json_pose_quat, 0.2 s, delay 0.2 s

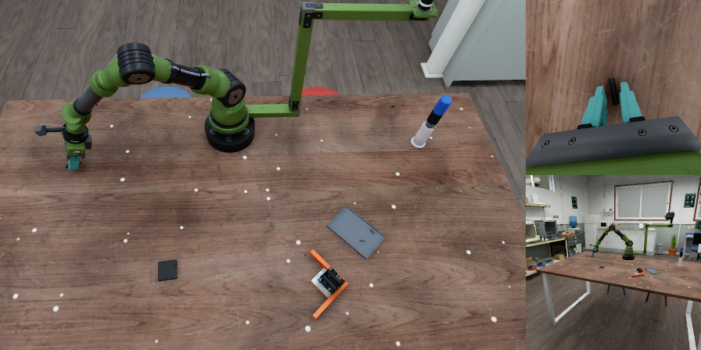R 118 -502 20, 14 -40 -91, -95 -33 0, 25. Camera 773 56 1013, -51 4 -86, 4 100 2
{"arm": {"position": [0.118, -0.502, 0.020], "rotation": [0.124, 0.795, -0.567, 0.175], "gripper": 0.025}}

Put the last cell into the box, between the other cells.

{"arm": {"position": [0.118, -0.503, 0.020], "rotation": [0.125, 0.795, -0.568, 0.175], "gripper": 0.016}}
